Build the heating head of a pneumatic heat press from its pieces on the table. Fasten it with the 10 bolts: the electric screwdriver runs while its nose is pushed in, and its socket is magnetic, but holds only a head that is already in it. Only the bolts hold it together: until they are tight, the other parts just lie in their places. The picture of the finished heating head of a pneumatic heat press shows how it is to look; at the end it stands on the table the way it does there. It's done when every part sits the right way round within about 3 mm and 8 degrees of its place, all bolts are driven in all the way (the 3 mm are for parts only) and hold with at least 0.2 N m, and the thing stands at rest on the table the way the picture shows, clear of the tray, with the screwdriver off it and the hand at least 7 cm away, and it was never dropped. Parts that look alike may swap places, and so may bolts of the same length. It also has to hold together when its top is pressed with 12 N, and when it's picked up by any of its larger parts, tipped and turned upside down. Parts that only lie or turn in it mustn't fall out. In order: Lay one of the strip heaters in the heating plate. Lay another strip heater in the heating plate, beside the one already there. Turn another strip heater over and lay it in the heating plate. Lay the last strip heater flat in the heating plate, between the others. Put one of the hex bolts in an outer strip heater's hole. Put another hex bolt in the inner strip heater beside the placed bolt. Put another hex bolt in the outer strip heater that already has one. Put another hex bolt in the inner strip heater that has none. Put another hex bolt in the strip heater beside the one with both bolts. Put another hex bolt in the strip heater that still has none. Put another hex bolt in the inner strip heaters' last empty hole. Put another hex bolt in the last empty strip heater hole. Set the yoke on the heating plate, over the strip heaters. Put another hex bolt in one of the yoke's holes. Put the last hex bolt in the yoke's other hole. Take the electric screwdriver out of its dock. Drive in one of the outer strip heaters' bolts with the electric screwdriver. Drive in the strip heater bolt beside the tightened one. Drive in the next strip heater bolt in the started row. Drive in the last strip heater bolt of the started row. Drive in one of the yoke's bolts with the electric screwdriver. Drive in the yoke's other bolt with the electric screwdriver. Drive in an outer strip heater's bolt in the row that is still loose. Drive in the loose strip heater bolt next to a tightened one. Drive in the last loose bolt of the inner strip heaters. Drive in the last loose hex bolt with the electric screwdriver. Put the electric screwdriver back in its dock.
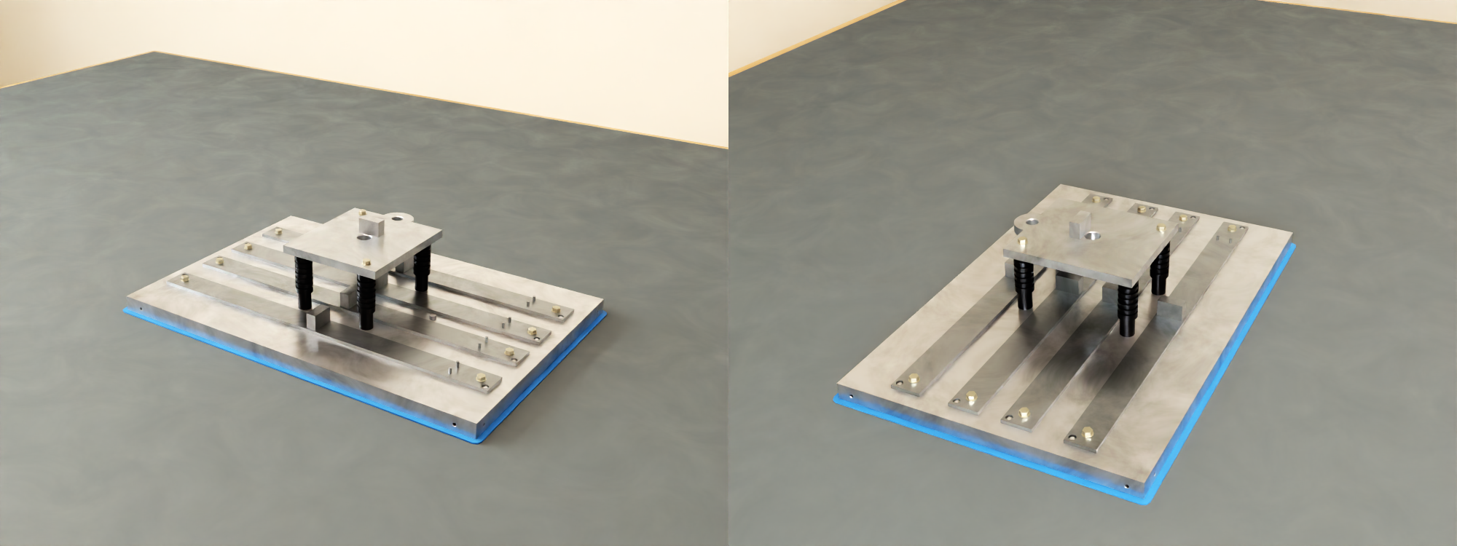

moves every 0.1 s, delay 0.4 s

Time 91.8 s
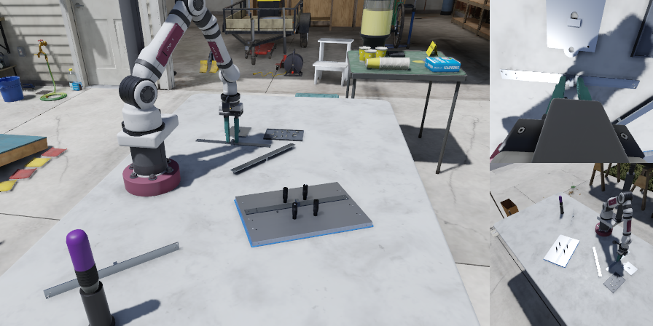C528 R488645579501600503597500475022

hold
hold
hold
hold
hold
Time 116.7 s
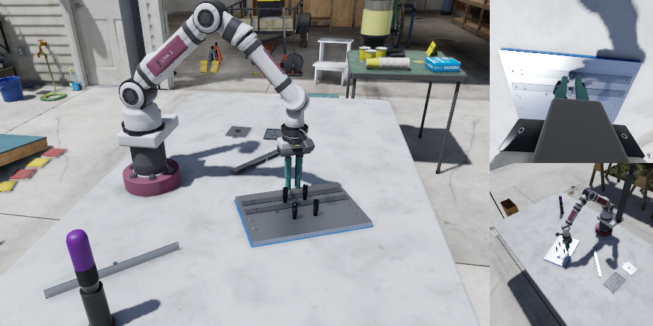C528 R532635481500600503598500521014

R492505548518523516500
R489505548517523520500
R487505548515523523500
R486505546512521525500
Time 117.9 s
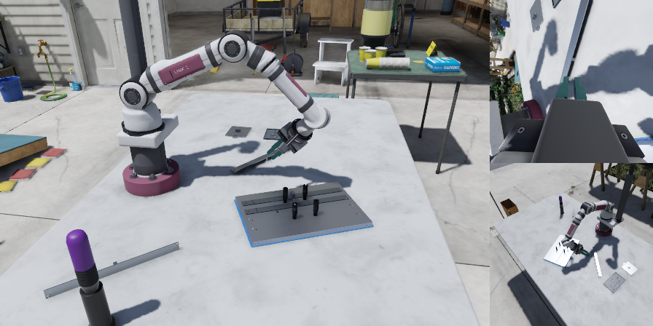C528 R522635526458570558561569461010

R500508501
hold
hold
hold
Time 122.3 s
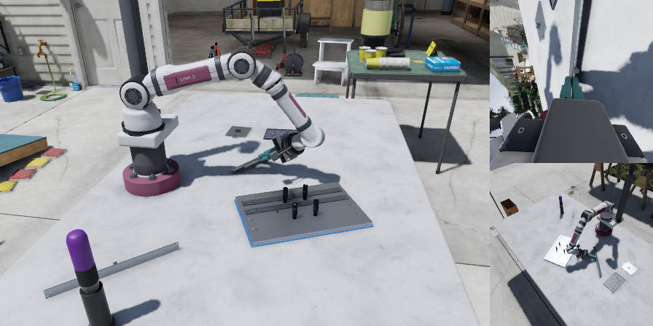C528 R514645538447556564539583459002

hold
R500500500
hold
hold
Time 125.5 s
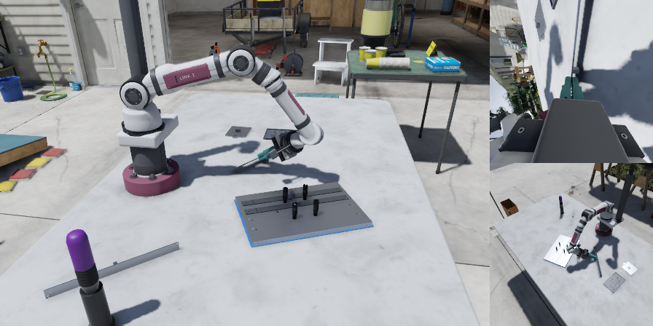C528 R513644538448558563539582458002

R499455501478507509500
R498453501474508510500
R498456500472510511500
R499461500470511510500
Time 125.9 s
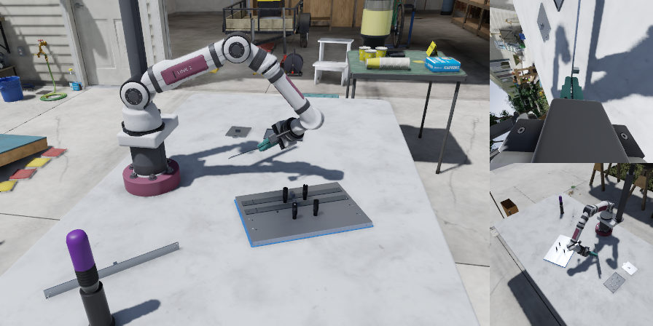C528 R513634538447562558535578448002

R499468500470512508500
R500475500469512506500
R500484500469512505500
R500492501470513503500
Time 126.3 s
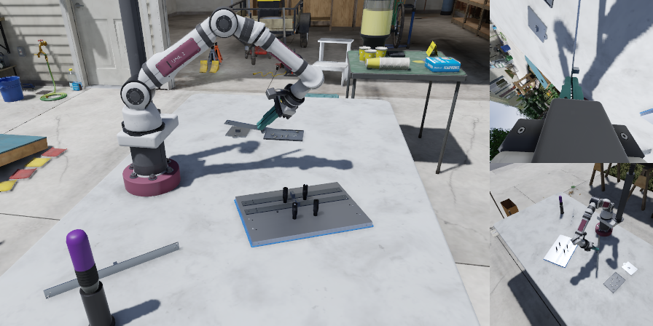C528 R512615537445574538516554418002

R500502501470513501500
R500511501470513500500
R500520501469513498500
R500527501469513496500
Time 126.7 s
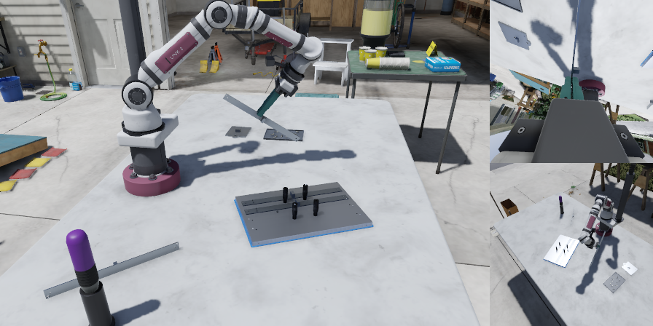C528 R512605537443582512497512401002

R500533500470513495500
R501539500471513493500
R501544500472512492500
R500547500474511491500
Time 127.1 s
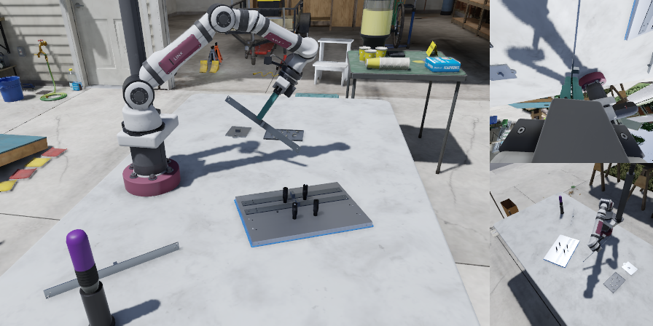C528 R512609537444582489480473406002

R500545500479509492500
R500538501486506494500
R500529501492503496500
R500519500
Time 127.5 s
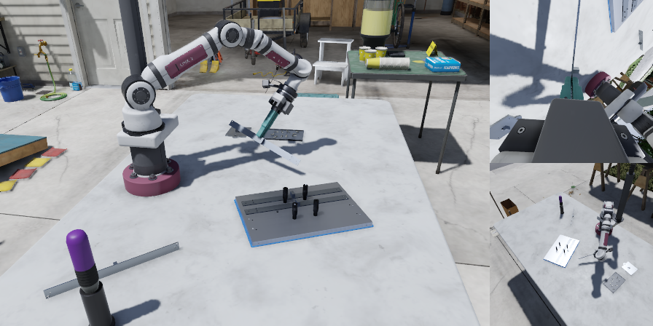C528 R511626537447575461458437435002

R500511500499501499500
R500505500
R501502500
hold
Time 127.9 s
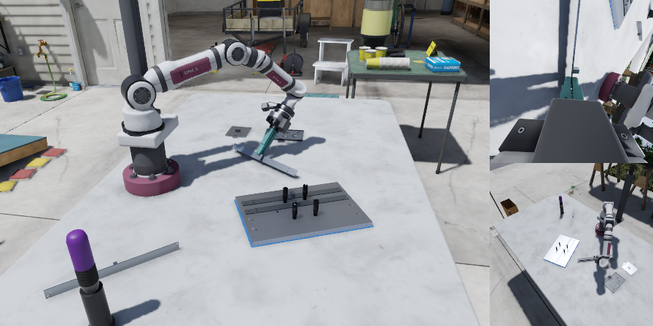C528 R511641537449570450449429452002

hold
hold
hold
hold
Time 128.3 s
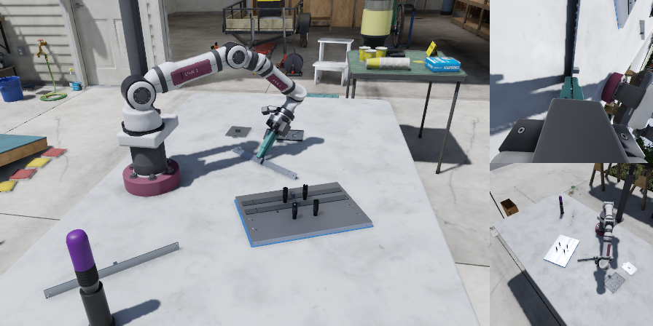C528 R511643537449570450448429452002

R500500500500500500515
R500500500500500500507
hold
hold
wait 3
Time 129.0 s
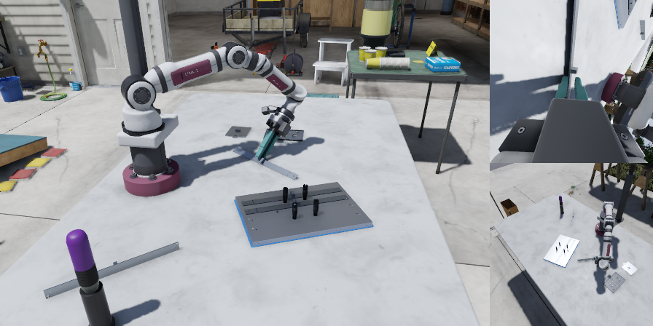C528 R511643537449571451448429452007

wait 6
R502500501
R504500503
R505500504
R505497505
R505493505
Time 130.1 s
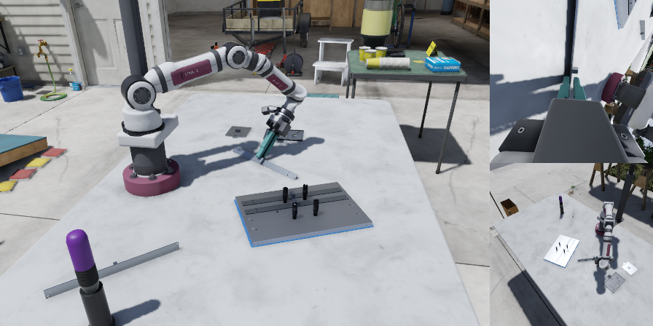C528 R511643537449571450448429452007

R504489504
R503488503
R502491502
hold
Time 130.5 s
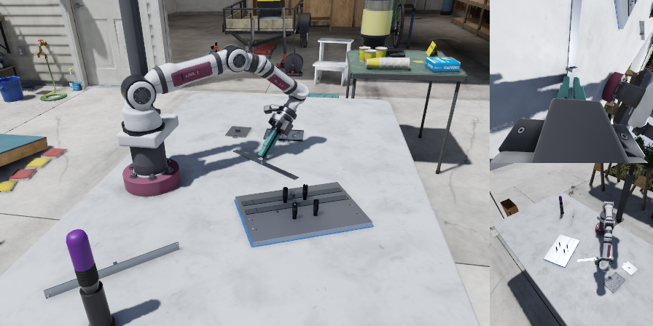C528 R513642539449571450448429452007

R500499500
hold
hold
hold
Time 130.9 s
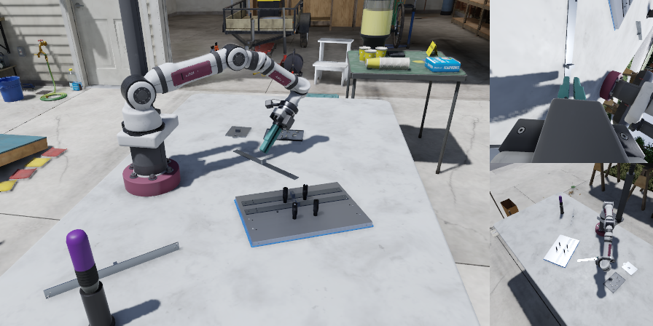C528 R514638540449571451448429452007

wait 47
R500500500500500500503
R500499499502498500500
R500498499505496500512
R500496498510491501500
R500493497515486502507
R500491496519482501500
R500491496522478501500
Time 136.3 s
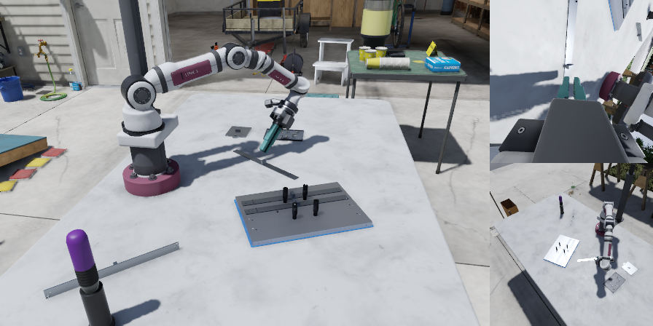C528 R514637540450572451449430450016

R500491495523475500500
R500492495522474500500
R500495495521473498500
R500498495520473497504
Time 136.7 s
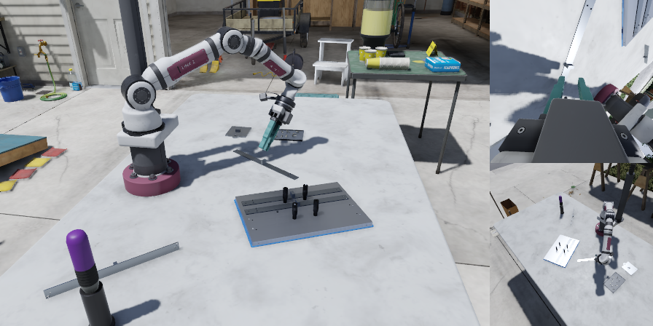C528 R514636538457580457461441429026

R500500495518472496500
R501502496516471495497
R501504496515470493500
R500507496514470492500
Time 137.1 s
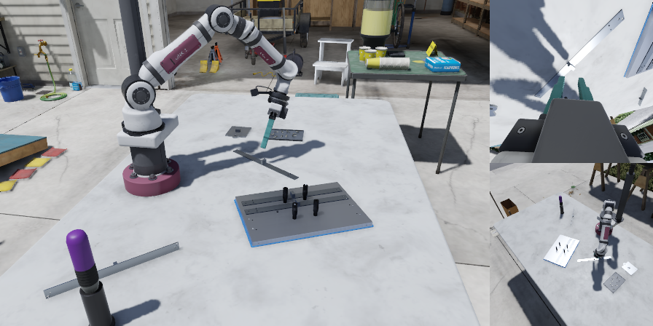C528 R515633536473593474498472404026

R500508496512472492500
R500507496510475492500
R500505497507481494500
R500504498504488496500
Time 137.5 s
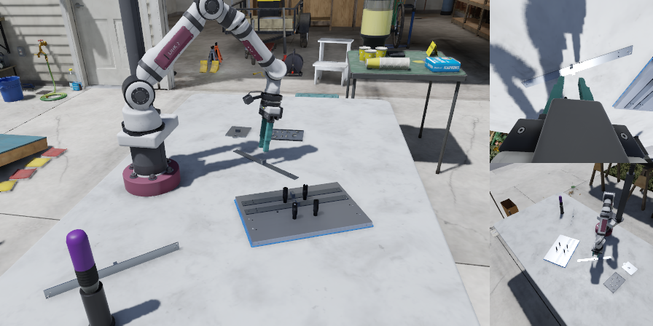C528 R516635535489599489538494408027

R500502499502494497500
hold
hold
hold
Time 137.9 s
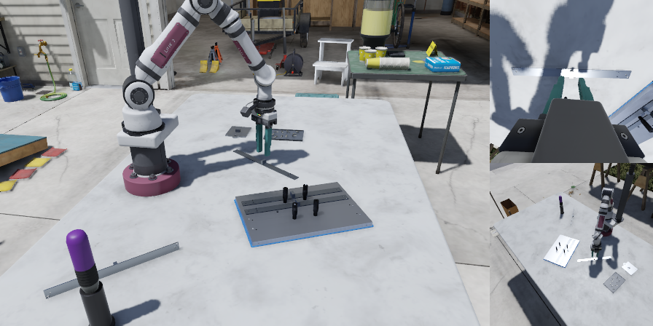C528 R516637535501600501565500424027

hold
hold
hold
hold
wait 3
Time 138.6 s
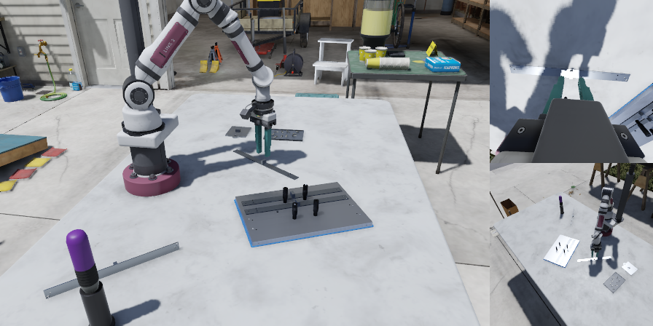C528 R516638535503600502568500426027

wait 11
R500500500500499500503
R500502500
R500504501500500501495
R500508501
R501511501
R501512500500499500500
R500511500
R500509500
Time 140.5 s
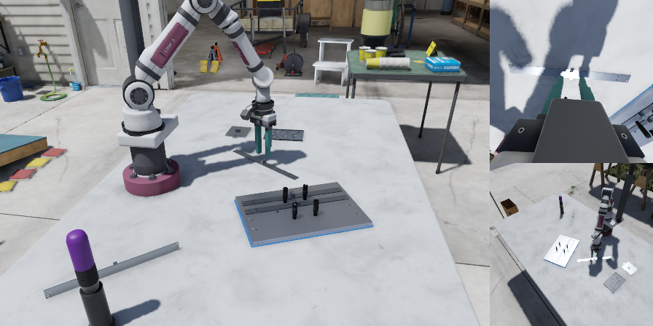C528 R516638535502600502568500427030

R500508500
R501505500
R501503500
hold
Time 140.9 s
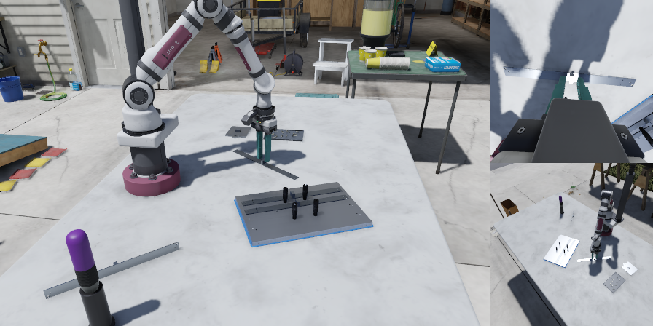C528 R516643535502600502569500427022

hold
R500500500500500500477
hold
hold
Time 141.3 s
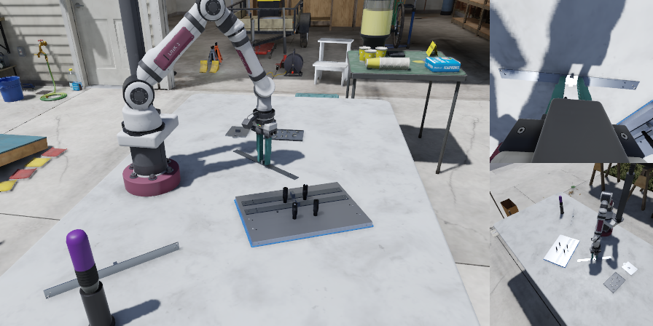C528 R516646535502600502569500427022

hold
hold
hold
hold
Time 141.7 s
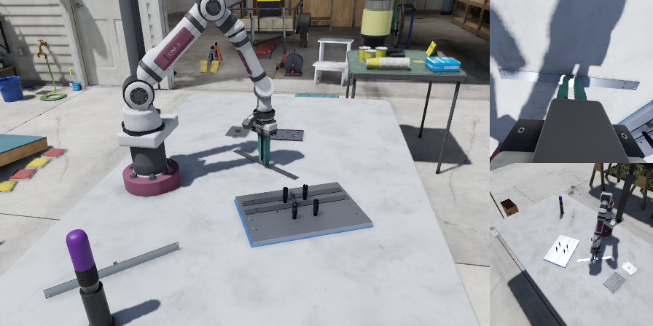C528 R516646535502600502569500427010

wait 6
R500498500
R500494500
R502488497500503500500
R506481492500507500500
R511475485499513500500
R516472478499519500500
R520472471500525500500
